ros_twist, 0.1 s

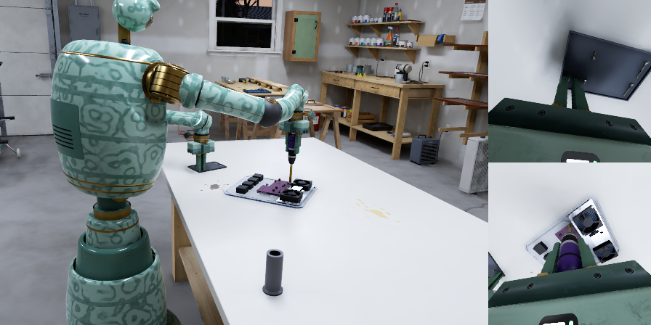R 595 -335 153, 0 0 -100, -6 -100 0, 32. L 463 46 15, 0 0 -100, 98 -18 0, 9. Base. Camera -716 -1223 557, 72 63 -28, 66 -75 4

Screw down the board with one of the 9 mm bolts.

right_twist: {linear: {x: 0.000, y: 0.000, z: 0.000}, angular: {x: 0.00, y: 0.00, z: 0.00}}
right_gripper: {position: 0.000}
left_twist: {linear: {x: 0.000, y: 0.000, z: 0.000}, angular: {x: 0.00, y: 0.00, z: 0.00}}
left_gripper: {position: 0.010}
cmd_vel: {linear: {x: 0.000, y: 0.000}, angular: {z: 0.00}}
